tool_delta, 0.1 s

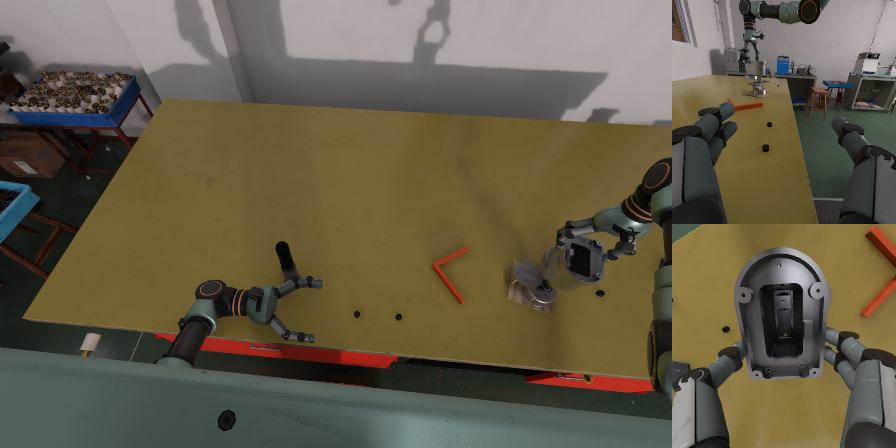R 585 628 330, -2 100 -3, -90 0 43, 79, tips 0 -48 146, 12 48 146, -12 48 146. L -56 686 206, 100 0 -10, -10 0 -100, 108, tips 0 63 146, 12 -62 147, -12 -62 147. Base. Camera 824, 0 84 54, 100 0 0

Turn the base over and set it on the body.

R501500500500500500486t500523497i500482498m500482498 L500500500500500500501t500501500i500499500m500499500
